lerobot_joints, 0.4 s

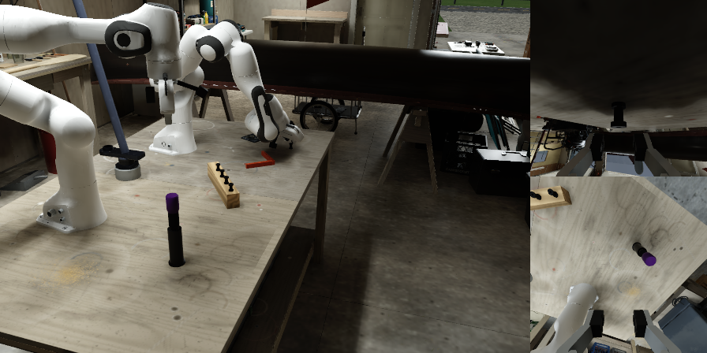R joints 54 -54 -44 139 -35 86 -182, 423 -402 1161, 0 0 -100, 48 -88 0, 31. L joints 31 42 -31 139 54 -17 16, 544 528 807, 29 51 -81, -87 50 0, 31. Camera 1007 -1458 1511, -26 88 -40, 96 29 2
{"right_j1.pos": 53.7, "right_j2.pos": -53.9, "right_j3.pos": -44.4, "right_j4.pos": 139.5, "right_j5.pos": -34.5, "right_j6.pos": 86.0, "right_j7.pos": -182.4, "right_grip.pos": 39, "left_j1.pos": 31.3, "left_j2.pos": 42.4, "left_j3.pos": -30.8, "left_j4.pos": 138.6, "left_j5.pos": 53.9, "left_j6.pos": -16.6, "left_j7.pos": 15.5, "left_grip.pos": 39}

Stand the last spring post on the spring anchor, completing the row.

{"right_j1.pos": 53.8, "right_j2.pos": -53.9, "right_j3.pos": -44.4, "right_j4.pos": 139.5, "right_j5.pos": -34.5, "right_j6.pos": 86.0, "right_j7.pos": -182.4, "right_grip.pos": 39, "left_j1.pos": 27.6, "left_j2.pos": 44.3, "left_j3.pos": -27.2, "left_j4.pos": 137.5, "left_j5.pos": 52.2, "left_j6.pos": -19.0, "left_j7.pos": 17.1, "left_grip.pos": 39}
